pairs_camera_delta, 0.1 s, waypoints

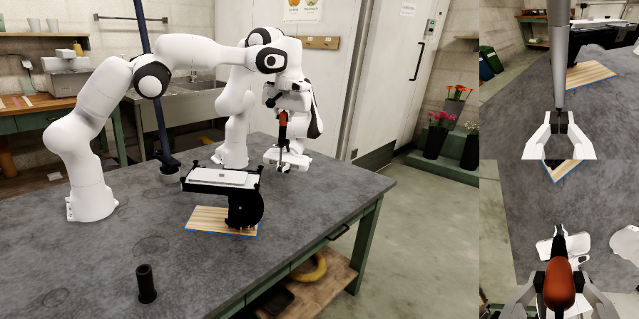R 169 -163 1095, -3 92 39, -75 -28 60, 34. L 172 40 1195, -47 54 -69, -87 -20 44, 2. Camera 649, 2 -91 -41

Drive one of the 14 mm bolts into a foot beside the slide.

R: position x=+0 y=-8 z=-2 grip=-34 | L: position x=+0 y=+1 z=+0 rotation rx=+0.2 ry=+0.5 rz=-0.5 grip=-2
